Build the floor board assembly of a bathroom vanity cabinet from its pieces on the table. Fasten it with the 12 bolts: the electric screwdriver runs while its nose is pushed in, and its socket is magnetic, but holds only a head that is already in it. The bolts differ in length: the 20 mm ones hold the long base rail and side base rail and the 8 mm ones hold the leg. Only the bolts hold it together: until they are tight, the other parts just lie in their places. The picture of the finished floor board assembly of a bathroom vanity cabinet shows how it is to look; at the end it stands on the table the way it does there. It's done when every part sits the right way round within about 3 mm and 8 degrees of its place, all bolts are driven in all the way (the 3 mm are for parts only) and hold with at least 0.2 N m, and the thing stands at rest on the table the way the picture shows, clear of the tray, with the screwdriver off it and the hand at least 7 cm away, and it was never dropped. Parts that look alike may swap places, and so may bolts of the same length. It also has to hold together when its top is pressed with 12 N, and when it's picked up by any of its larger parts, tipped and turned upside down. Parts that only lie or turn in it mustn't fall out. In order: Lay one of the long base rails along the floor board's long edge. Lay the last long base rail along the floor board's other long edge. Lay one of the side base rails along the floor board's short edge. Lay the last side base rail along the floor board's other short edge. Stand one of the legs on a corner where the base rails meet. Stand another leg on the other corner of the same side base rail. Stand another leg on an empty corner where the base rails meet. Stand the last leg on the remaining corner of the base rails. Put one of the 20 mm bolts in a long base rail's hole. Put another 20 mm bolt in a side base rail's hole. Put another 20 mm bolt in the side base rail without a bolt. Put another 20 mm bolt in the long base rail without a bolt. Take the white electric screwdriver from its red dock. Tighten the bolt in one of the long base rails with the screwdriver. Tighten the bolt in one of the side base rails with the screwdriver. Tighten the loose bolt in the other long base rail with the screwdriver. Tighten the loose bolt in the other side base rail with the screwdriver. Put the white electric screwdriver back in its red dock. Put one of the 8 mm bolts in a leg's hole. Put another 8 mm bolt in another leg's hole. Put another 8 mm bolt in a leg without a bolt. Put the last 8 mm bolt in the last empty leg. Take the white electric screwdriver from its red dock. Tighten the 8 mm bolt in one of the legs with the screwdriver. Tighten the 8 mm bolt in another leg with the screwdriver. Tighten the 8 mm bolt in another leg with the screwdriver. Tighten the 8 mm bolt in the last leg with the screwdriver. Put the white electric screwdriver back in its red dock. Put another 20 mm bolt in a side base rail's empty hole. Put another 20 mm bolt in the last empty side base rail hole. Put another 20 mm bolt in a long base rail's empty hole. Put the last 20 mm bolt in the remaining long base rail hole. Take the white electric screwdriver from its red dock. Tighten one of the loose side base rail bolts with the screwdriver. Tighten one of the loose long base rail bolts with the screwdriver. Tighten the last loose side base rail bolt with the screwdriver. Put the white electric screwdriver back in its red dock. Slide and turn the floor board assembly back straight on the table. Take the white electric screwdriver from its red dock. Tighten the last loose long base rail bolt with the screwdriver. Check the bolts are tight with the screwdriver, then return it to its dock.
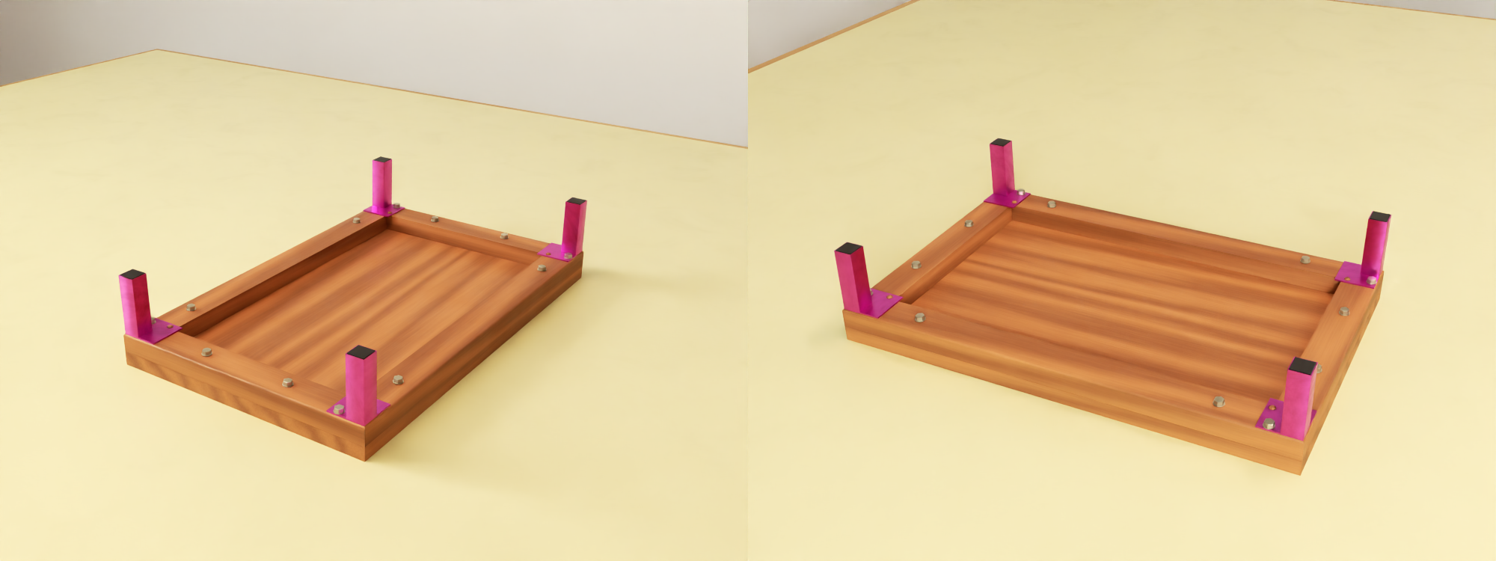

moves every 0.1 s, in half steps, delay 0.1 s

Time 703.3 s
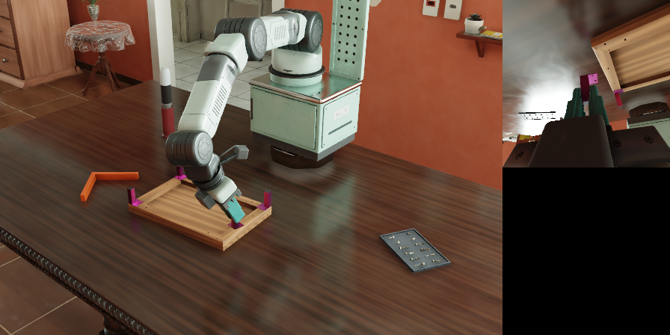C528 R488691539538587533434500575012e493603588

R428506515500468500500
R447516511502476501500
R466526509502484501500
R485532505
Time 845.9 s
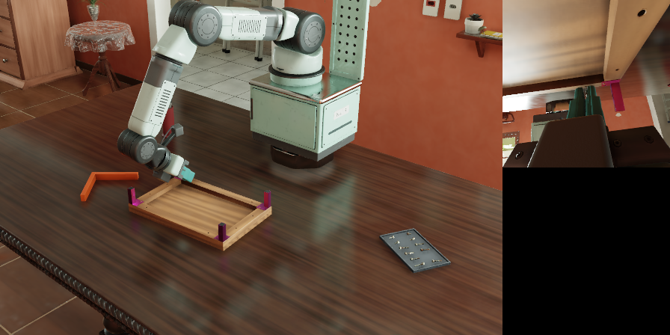C528 R456705612545567558419504559006e465599610

hold
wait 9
R500500500502500501500
R500500500502500504500
R501500498502498504500
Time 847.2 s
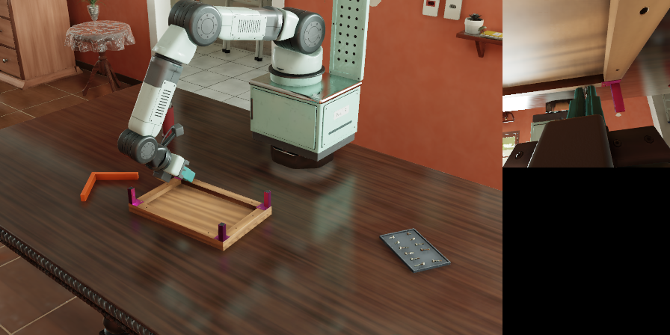C528 R456705613545567558419504559006e465599610

R503500499502498504500
hold
hold
hold
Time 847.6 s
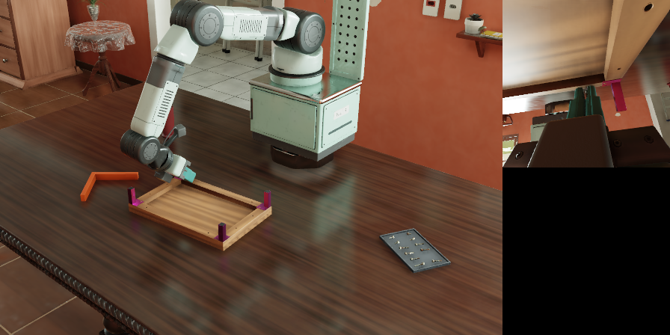C528 R457705613543568560419501558006e466599609

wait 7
R500500500499500502500
R500500500501500503500
R500502500501500506500
hold
R500500500499500504500
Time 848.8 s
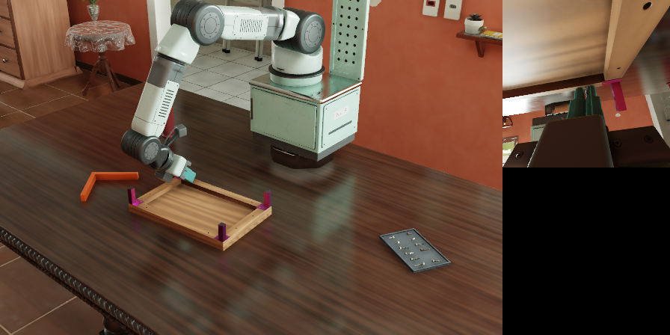C528 R457705613542568560419499558006e467598608

R498500499501500503500
R498500499
hold
hold
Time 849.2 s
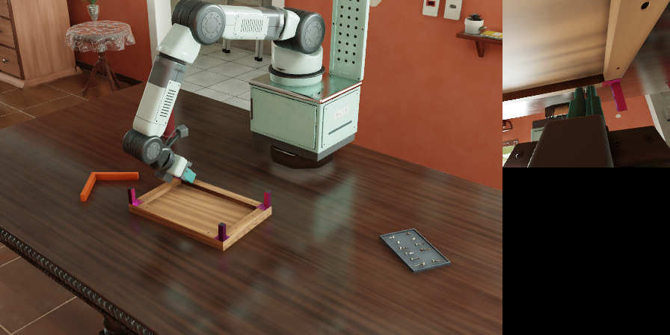C528 R457705613541569560419498558006e467598608

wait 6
R502498501499500502500
R502496501496500502500
R502496501496500502500
hold
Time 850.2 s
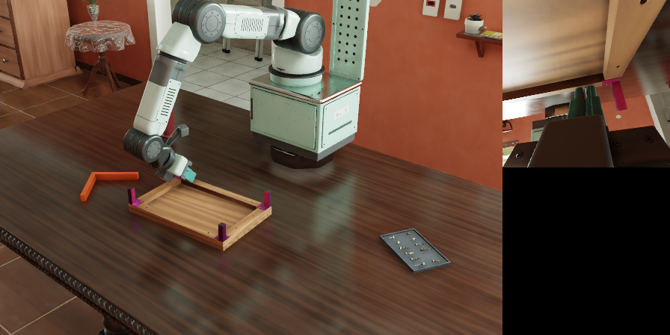C528 R457705613540570559419497558006e467596608

hold
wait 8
R498502499
R498502499503500499500
hold
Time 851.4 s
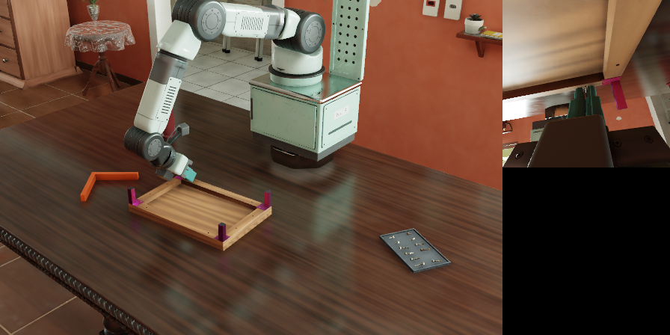C528 R457705613540571559419498558006e467596608

hold
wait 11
R500502500
hold
R500502500
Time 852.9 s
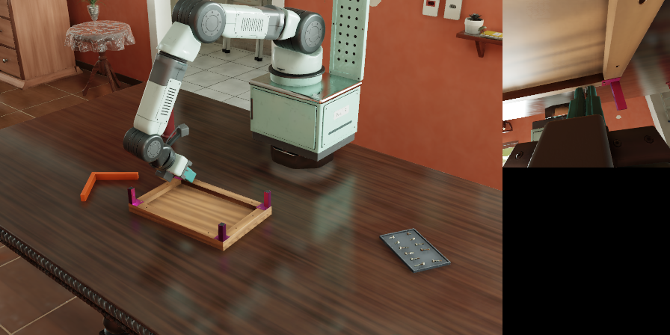C528 R457705613540570559419497558006e467597608

hold
R500502500
hold
R500502500
R500502500
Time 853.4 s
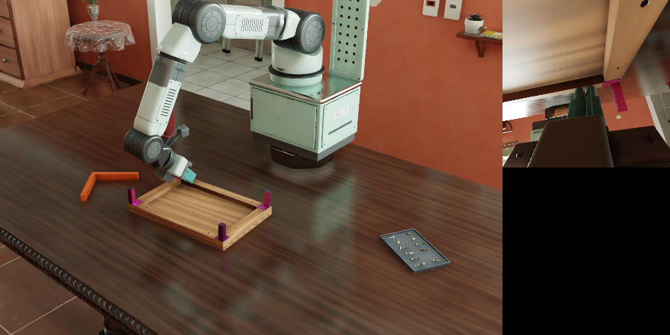C528 R457706613540570559419497558006e467597608

R500504500
hold
hold
hold
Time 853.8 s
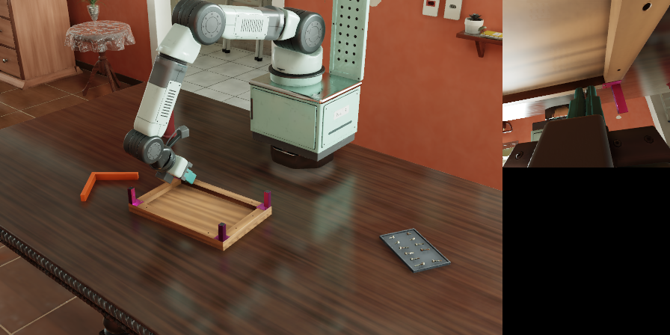C528 R457706613540570559419497558006e467598608

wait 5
R500502500
hold
R500502500
hold
hold
hold
hold
R500500500500500500505
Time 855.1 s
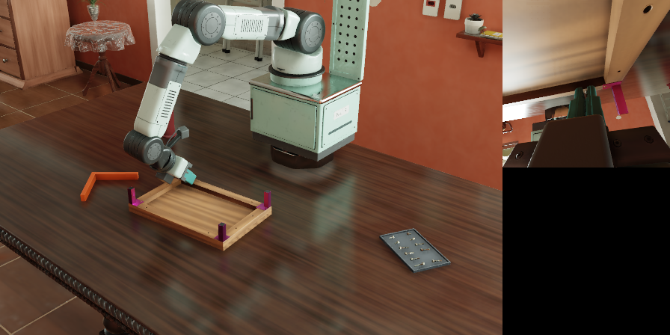C528 R457707613540570559419497558006e467598608

hold
hold
hold
hold
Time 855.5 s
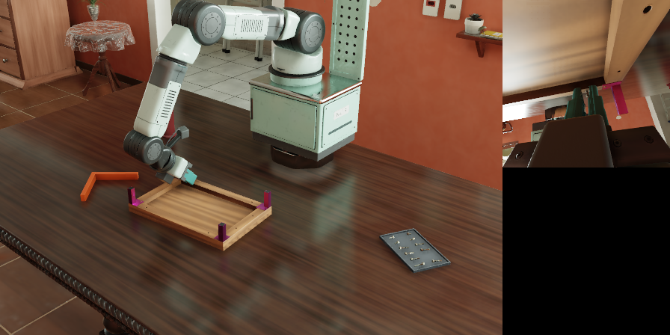C528 R457707613540570559419497558011e467598608

hold
hold
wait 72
R498496499
R499490497
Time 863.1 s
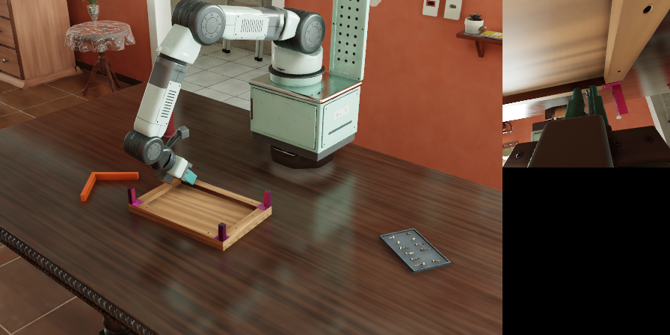C528 R457707613540570559419497558011e467598608

R498480492500498500500
R499474487497494501500
R504474476493488503500
R510478466490482505500
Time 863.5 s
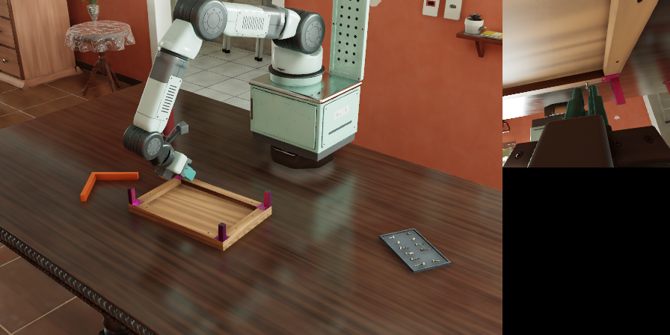C528 R456702611538571560417498556011e468595608

R515488455486476507500
R518498447485470509500
R526502443483468508500
R529502440481466507500
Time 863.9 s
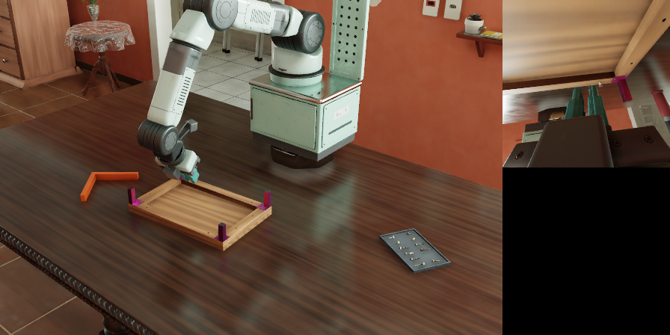C528 R460700601523578558408498540011e475589605

R532504440480466506500
R531504441478466505503
R532504444478468505500
R534502441479468503500
